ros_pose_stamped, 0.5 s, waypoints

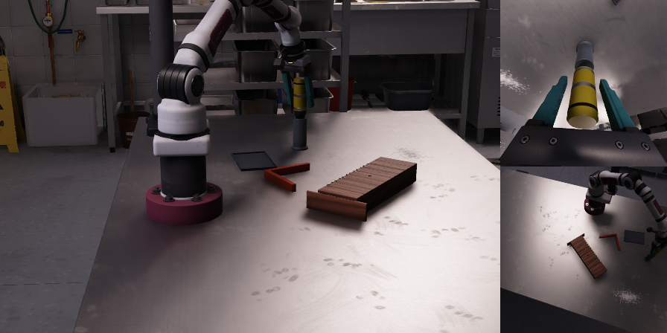R 320 482 136, 18 21 -96, -76 64 0, 56. Camera 49 -1636 621, 6 95 -30, 100 -6 -1
pose: {position: {x: 0.3198, y: 0.4817, z: 0.1364}, orientation: {x: -0.417, y: 0.898, z: 0.058, w: 0.127}}
gripper: {position: 0.0559}

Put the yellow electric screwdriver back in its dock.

pose: {position: {x: 0.3195, y: 0.4815, z: 0.2162}, orientation: {x: -0.417, y: 0.898, z: 0.058, w: 0.127}}
